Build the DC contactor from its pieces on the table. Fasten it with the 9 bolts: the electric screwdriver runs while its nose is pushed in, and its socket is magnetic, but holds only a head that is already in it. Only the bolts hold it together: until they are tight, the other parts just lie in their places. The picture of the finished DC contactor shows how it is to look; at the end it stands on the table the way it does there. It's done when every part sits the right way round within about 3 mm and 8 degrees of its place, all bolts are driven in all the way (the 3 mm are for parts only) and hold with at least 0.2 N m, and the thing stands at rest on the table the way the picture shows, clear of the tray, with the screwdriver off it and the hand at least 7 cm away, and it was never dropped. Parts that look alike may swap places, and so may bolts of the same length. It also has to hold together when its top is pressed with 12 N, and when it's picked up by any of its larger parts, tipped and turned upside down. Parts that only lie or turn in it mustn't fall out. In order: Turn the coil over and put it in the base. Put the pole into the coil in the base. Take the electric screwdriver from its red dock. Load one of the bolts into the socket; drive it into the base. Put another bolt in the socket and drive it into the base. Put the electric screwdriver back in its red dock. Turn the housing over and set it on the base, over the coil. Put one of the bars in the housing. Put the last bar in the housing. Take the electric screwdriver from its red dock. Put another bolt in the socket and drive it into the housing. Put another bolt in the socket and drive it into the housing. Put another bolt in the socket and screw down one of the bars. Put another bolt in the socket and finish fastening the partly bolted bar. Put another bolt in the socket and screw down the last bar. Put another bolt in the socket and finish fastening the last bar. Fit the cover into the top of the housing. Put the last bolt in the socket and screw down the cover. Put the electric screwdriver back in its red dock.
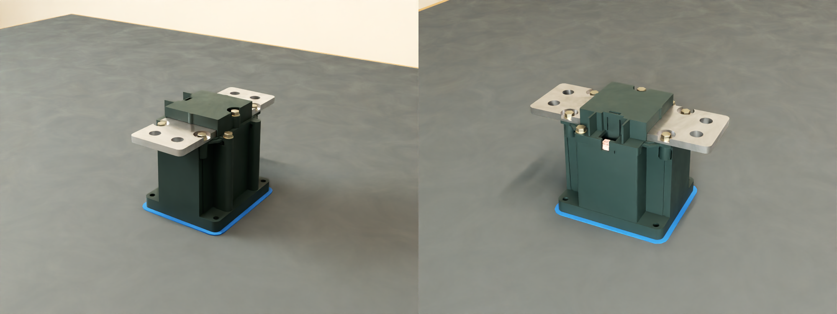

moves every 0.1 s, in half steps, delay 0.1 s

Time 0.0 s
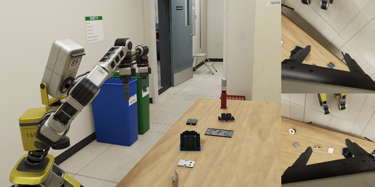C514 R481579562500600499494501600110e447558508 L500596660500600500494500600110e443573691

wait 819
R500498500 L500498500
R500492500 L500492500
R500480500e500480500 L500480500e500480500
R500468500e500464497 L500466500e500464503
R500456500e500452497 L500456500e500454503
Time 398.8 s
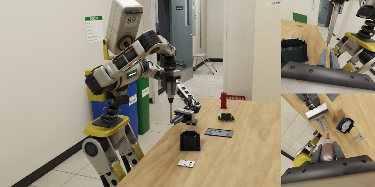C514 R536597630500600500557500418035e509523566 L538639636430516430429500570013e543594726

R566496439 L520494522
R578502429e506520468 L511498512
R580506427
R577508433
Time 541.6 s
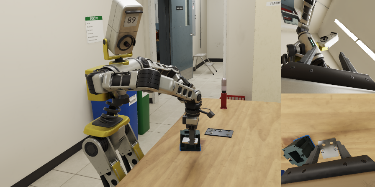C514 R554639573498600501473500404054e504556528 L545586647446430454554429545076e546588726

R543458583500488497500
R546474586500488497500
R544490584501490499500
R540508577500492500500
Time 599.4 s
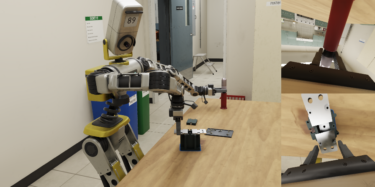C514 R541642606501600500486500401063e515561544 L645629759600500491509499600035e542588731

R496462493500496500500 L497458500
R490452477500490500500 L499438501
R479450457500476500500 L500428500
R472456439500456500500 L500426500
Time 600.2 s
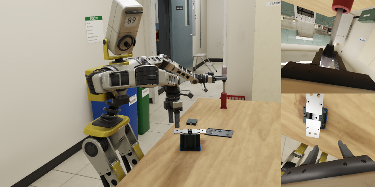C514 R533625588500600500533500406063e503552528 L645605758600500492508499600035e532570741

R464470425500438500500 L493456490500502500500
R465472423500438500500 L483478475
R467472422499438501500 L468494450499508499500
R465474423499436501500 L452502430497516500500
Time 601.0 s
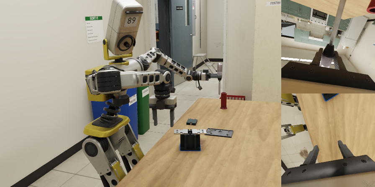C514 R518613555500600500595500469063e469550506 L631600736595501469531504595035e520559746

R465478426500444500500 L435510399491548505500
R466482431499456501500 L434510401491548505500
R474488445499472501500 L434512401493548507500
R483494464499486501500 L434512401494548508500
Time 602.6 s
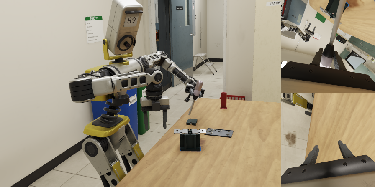C514 R509608536500600500600500509063e446555502 L572609655486503401594532488035e529565743

L430510415502546509500
L429510416502546509500e551556458
L430510418502542509500
L434510419504538507500
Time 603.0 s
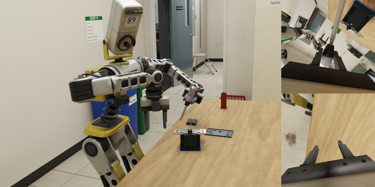C514 R509608536500600500600500509063e446555502 L557611637454503412582538458035e539577736

L441510427503528506500
L453506437503516503500
L467502455501508501500
L480502472
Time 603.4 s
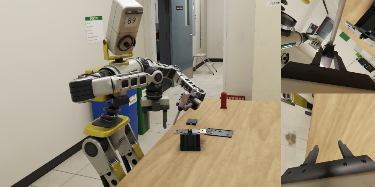C514 R509608536500600500600500509063e446556502 L545613622438503422572542445035e548586726

L489500485
hold
hold
hold
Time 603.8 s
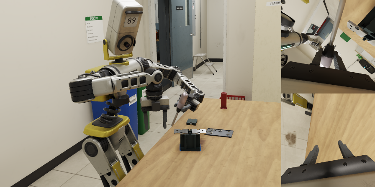C514 R509608536500600500600500509063e446556502 L543613619438503422571542444035e549588724

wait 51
R501498501
R507494510e513486502
R516488523501504501500
R529480544503512503500
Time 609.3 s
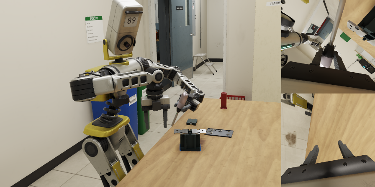C514 R510607538500600500600500508063e446554502 L543613619438503422572542445035e549588724

R540476561504520507494
R547474576507530510500
R550474584509536513500
R550474587509538513500e596464537
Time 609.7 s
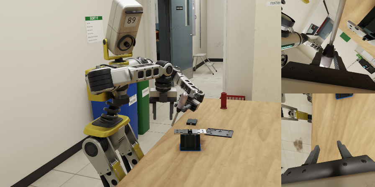C514 R519602551494600504599506491057e462548505 L543613619438503422572542444035e549588724

R551476586508540515500
R553476587506540516500
R553478587506540516500
R551478586504540516500
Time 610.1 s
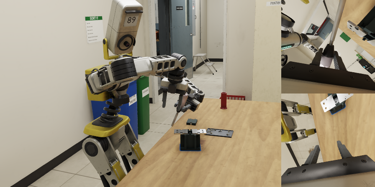C514 R530597570484598512591519463057e482542514 L543613619438503422572542445035e549588724

R550478587505538517500e571480566
R550482590503538519500
R551482589501538518500
R548484589502538520500
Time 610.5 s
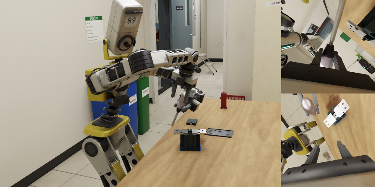C514 R541593589476595520573531439057e498538528 L543613619438503422571542444035e549588724

R547486590502536520500
R543492585499532517500
R535498577499524514500
R523508558501514507500
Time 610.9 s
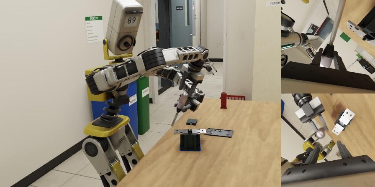C514 R551590608469591526551539423057e511539546 L543613619438503422572542444035e549588724

R512518540500508503500
R502524523
R494526514
R493522507
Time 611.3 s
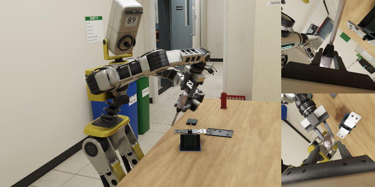C514 R553594616467590528545541421057e515542554 L543613619438503422572542444035e549588724

R494518505
hold
hold
hold
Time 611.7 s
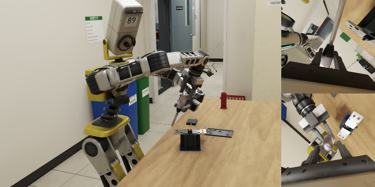C514 R552597617468590528546541421057e516543553 L543613619438503422572542444035e549588724

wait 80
R499504501
R496512504
R493522507
R488528508e501504499
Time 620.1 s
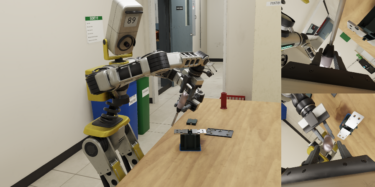C514 R551598617468590528546541421057e516543553 L543613619438503422572542444035e549588724

R487528509
R490526509
R491524508
R493522507
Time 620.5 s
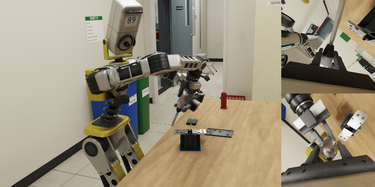C514 R549604619468590528546541421057e516545553 L543613619438503422572542444035e549588724

R493520507
R493518507
R494514505
R497508503
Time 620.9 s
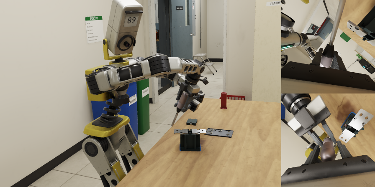C514 R547609620468590528546541421057e517547553 L543613619438503422572542444035e549588724

hold
R500500500500500500464
hold
hold
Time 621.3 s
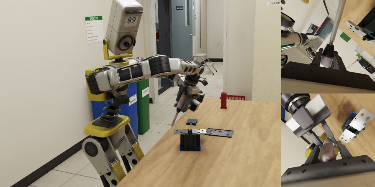C514 R547610621468590528546541421056e517547553 L543613619438503422572542444035e549588724

L500500500
hold
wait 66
L500500500500500500523
hold
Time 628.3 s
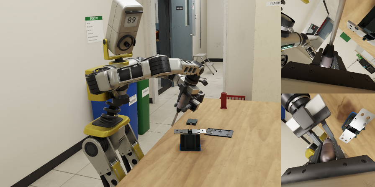C514 R547610621468590528546541421035e517547553 L543613619438503422572542444035e549588724

hold
hold
hold
L505500509
L515500519
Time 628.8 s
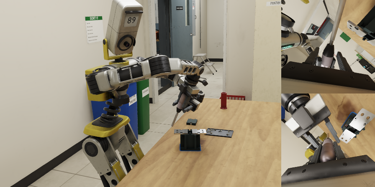C514 R547610621468590528546541421035e517547553 L543613619438503422572542444058e549588724

L525500534
L533498543
L540500544501500499500
L546506545502500493500
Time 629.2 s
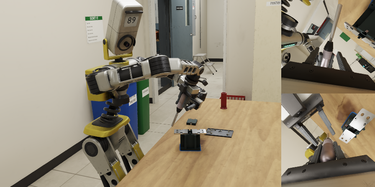C514 R547610621468590528546541421035e517547553 L549613627438503422572542445058e547586726

L551520538507502478500
L557532529513504458460
L558540523519506447460
L557544518521508443460
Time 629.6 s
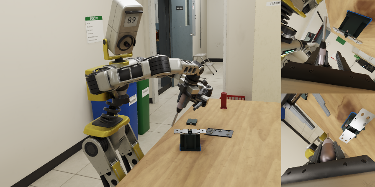C514 R547610621468590528546541421035e517547553 L561618634439522424578530446038e548583727

L556546517521512443490
L557546518522516444500
L557546518524518446500
L557544518524520446500
